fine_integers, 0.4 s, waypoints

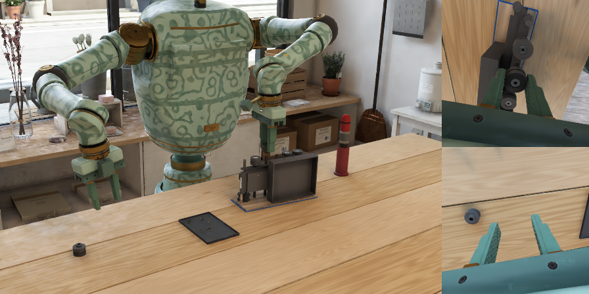R 472 -507 115, 0 15 -99, -12 98 15, 46. L 467 -14 162, 1 1 -100, -99 14 0, 29. Base. Camera 1655 -979 680, -78 53 -32, 56 83 1
47178,-50652,11533,-1900,31155,2336,4588,46688,-1434,16209,-20546,23637,38,2889,0,0,0

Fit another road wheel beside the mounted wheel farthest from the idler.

48641,-58728,6351,-1913,31310,-11,4587,46669,-1447,16214,-20550,23648,44,19,2,-2,0
